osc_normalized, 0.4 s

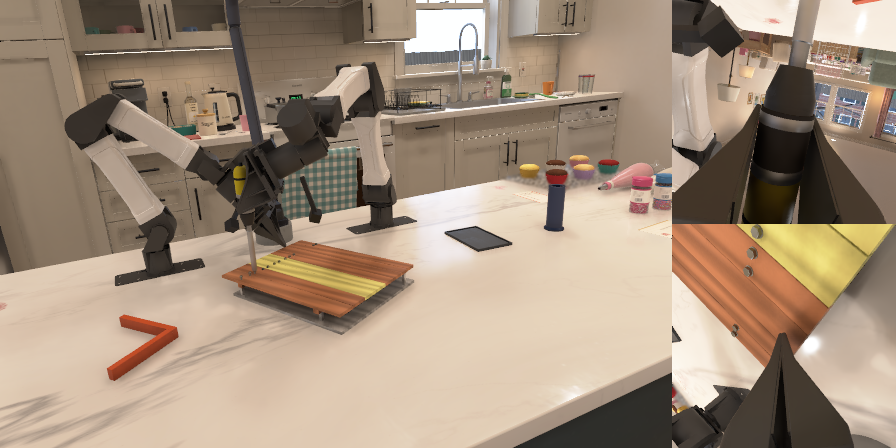R 184 -34 53, 29 59 -75, -31 -69 -66, 0. L 287 -132 180, -33 -86 -39, 93 -36 0, 32. Camera 1169 -317 412, -88 38 -30, 41 91 -7

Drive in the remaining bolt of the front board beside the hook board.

[0.000, 0.000, 0.000, 0.000, 0.000, 0.000, 1.00, 0.001, -0.005, -0.011, 0.004, 0.003, 0.006, 0.42]
